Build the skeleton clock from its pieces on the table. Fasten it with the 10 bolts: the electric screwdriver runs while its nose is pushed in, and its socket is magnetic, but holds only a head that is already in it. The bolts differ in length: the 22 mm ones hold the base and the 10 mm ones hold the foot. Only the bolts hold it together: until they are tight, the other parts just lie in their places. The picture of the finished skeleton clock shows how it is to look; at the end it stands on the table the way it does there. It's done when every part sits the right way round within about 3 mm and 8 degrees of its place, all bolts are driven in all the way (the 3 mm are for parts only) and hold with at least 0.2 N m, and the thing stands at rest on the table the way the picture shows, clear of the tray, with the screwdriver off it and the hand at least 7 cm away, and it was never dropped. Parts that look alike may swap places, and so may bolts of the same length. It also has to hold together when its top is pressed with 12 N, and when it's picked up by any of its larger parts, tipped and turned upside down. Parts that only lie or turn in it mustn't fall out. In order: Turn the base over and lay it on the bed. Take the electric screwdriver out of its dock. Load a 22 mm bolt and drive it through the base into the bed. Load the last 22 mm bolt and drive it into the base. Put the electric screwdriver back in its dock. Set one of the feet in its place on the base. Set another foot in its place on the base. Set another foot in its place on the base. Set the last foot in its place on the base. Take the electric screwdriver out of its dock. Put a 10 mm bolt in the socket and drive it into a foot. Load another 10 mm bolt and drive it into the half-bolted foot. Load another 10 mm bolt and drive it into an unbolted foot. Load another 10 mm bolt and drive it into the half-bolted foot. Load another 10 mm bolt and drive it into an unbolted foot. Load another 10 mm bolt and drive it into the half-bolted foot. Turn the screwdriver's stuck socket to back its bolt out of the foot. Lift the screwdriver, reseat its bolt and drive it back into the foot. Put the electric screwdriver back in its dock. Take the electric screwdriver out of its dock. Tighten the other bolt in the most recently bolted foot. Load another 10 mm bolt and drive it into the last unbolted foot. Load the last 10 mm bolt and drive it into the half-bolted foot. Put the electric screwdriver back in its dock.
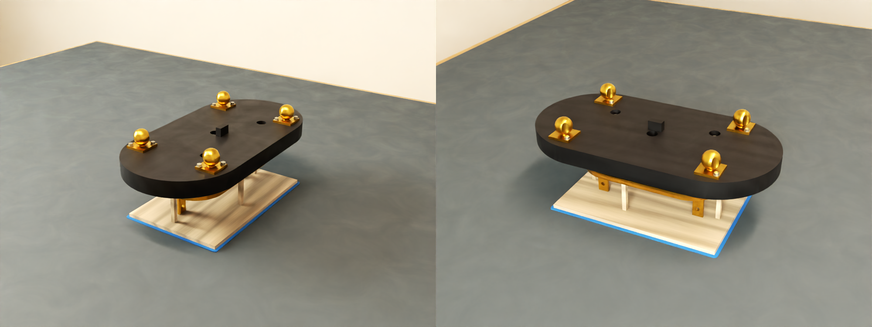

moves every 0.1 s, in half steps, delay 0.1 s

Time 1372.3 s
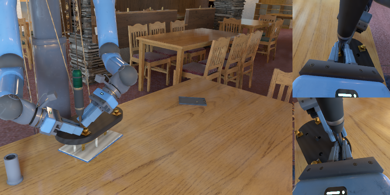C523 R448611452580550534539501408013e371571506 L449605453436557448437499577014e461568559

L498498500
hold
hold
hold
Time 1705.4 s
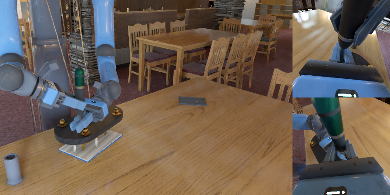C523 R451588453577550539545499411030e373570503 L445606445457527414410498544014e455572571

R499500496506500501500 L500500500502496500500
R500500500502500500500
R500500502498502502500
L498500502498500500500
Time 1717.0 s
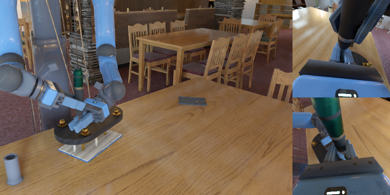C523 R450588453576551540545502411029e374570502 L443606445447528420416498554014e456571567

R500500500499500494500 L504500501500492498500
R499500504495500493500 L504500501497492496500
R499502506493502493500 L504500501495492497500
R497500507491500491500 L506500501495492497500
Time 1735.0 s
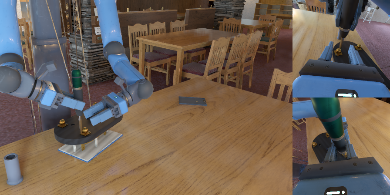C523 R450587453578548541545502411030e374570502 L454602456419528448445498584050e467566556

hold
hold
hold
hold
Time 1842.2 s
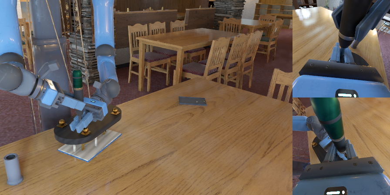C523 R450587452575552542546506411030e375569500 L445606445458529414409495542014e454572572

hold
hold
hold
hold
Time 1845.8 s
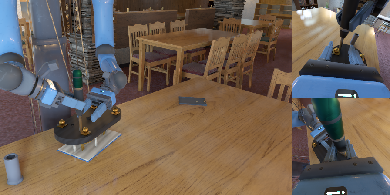C523 R450587452575551541545505411030e374569501 L451601458459529414409496542050e452574584

hold
hold
hold
hold
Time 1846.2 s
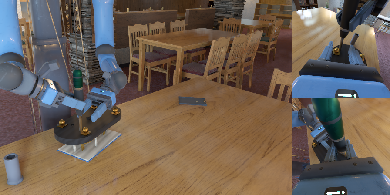C523 R450587452575552541545505411030e375569500 L451601458459529414409496542050e452574584

hold
hold
hold
hold
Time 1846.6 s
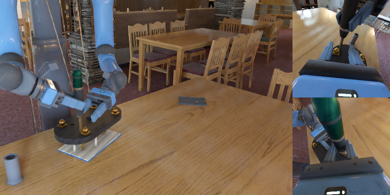C523 R450587452575551541545505411029e374569500 L451601458459529414409496542050e452574584

hold
hold
hold
hold
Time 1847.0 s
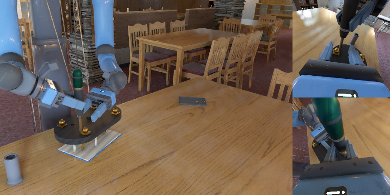C523 R450587452575551541545505411029e374569500 L451601458459529414409496542050e452574584

hold
hold
hold
R498502500
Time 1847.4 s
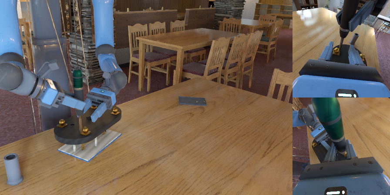C523 R450587452575552542546505411029e375569500 L451601458459529414409496542050e452574584

R498500500
hold
hold
hold
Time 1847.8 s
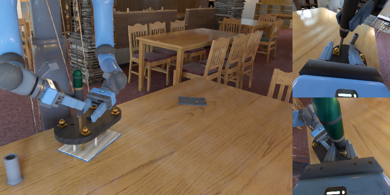C523 R450587452575552541545505411029e375569500 L451601458459529414409496542050e452574584

hold
hold
hold
hold
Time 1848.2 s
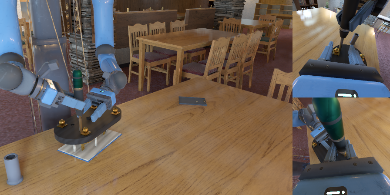C523 R450587452575551541545505411029e374569500 L451601458459529414409496542050e452574584

hold
hold
hold
hold
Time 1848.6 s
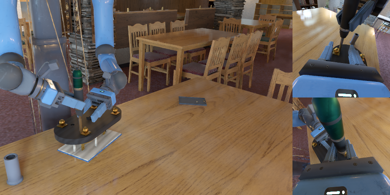C523 R450587452575552541546505411030e375569500 L451601458459529414409496542050e452574584

R500502500
R500502500
hold
hold
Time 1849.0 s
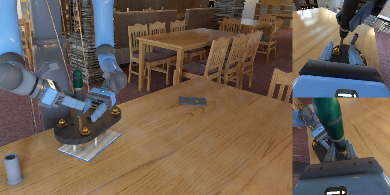C523 R450587452575552541546505411029e375569500 L451601458459529414409496542050e452574584

hold
hold
hold
hold
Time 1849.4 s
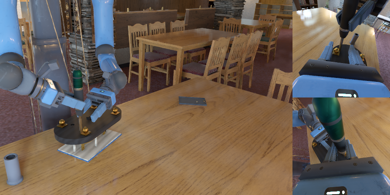C523 R450587452575552541545505411029e375569500 L451601458459529414409496542050e452574584

hold
hold
hold
hold
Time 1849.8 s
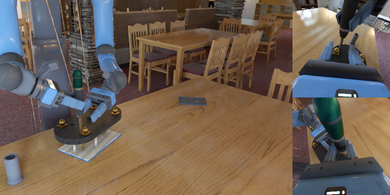C523 R450587452575551542546505411029e375569500 L451601458459529414409496542050e452574584

hold
hold
hold
hold
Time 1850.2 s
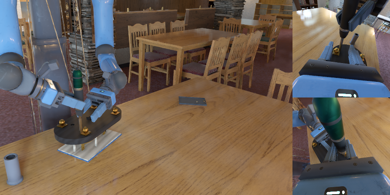C523 R450587452575551541545505411029e375569500 L451601458459529414409496542050e452574584

hold
hold
hold
hold
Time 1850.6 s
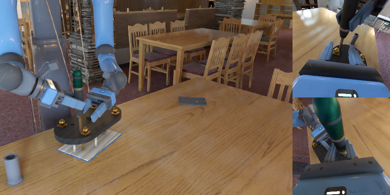C523 R450587452575551542546505411029e375569500 L451601458459529414409496542050e452574584

hold
hold
hold
hold
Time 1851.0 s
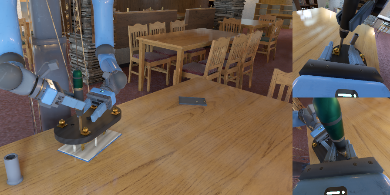C523 R450587452575551541545505411029e374569500 L451601458459529414409496542050e452574584

hold
hold
hold
hold
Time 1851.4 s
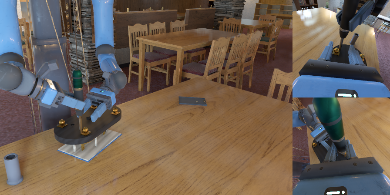C523 R450587452575551542546505411029e374569500 L451601458459529414409496542050e452574584

hold
hold
hold
hold
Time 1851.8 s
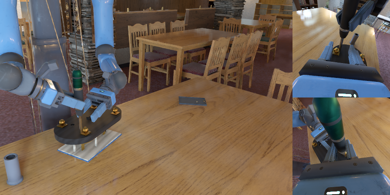C523 R450587452575551542546505411029e375569500 L451601458459529414409496542050e452574584

hold
hold
hold
R500502500498502498515
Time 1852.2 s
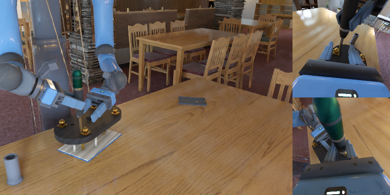C523 R450587452575551542546505411029e375569500 L451601458459529414409496542050e452574584

R500502500498502498509
hold
hold
hold
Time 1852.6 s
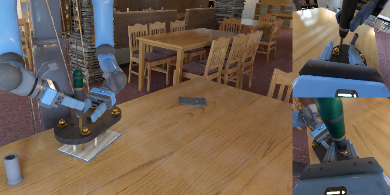C523 R450587452575551541545505411040e374569500 L451601458459529414409496542050e452574584

R500500500498500498500
hold
hold
hold
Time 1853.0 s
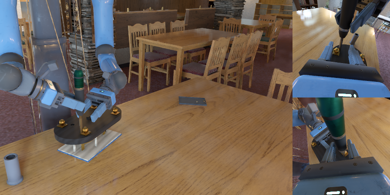C523 R450587452576551541545504411038e374569501 L451601458459529414409496542050e452574584

hold
hold
hold
hold
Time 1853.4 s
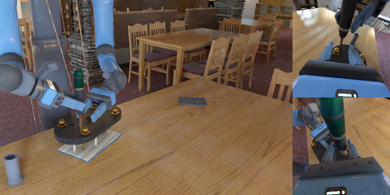C523 R450587452576551541545504411038e374569501 L451601458459529414409496542050e452574584

hold
hold
hold
hold
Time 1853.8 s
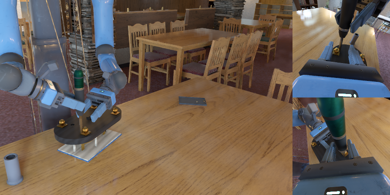C523 R450587452576551541545504411038e374569501 L451601458459529414409496542050e452574584

hold
hold
hold
hold
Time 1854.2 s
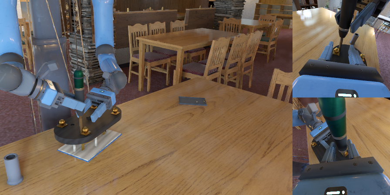C523 R450587452576551541545504411038e374569501 L451601458459529414409496542050e452574584

hold
hold
hold
hold
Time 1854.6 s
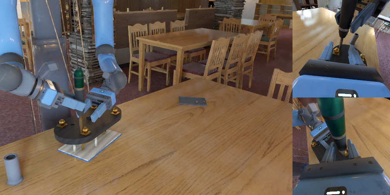C523 R450587452576551541545504411038e374569501 L451601458459529414409496542050e452574584

hold
hold
hold
hold
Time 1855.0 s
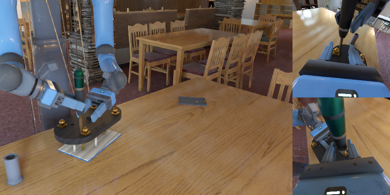C523 R450587452576551541545504411038e374569501 L451601458459529414409496542050e452574584

hold
hold
hold
hold
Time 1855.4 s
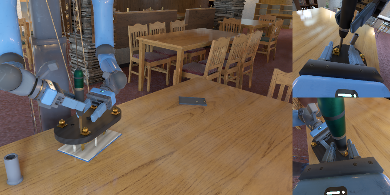C523 R450587452576551541545504411038e374569501 L451601458459529414409496542050e452574584

hold
hold
hold
hold
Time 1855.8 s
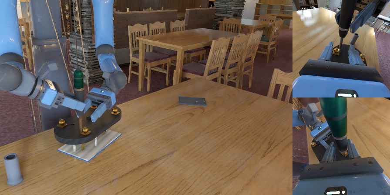C523 R450587452576551541545504411038e374569501 L451601458459529414409496542050e452574584

hold
hold
hold
hold
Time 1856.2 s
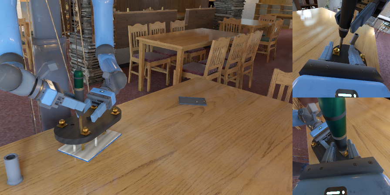C523 R450587452576551541545504411038e374569501 L451601458459529414409496542050e452574584

hold
hold
hold
hold
